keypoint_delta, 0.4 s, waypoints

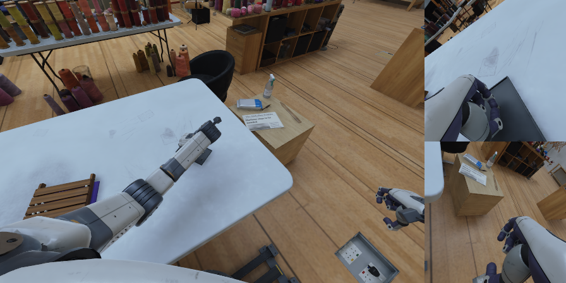R 516 554 191, 0 100 0, 21 0 98, 26, tips 16 18 107, 16 76 107, 6 44 75, -10 40 66, -21 39 59. L -100 670 523, -3 100 2, 86 3 -51, 0, tips 18 -41 106, 19 -54 107, 7 -45 63, -11 -43 56, -22 -42 51. Base. Head 12 49. Camera 683, 0 76 65, 100 0 0

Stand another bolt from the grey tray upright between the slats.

R500500499501500504499500495t500500500i500500500m500500500r500500500l500501501 L494477497502499500502500500t500495497i501505497m500501501r501501500l501501501 B500500500 E499500
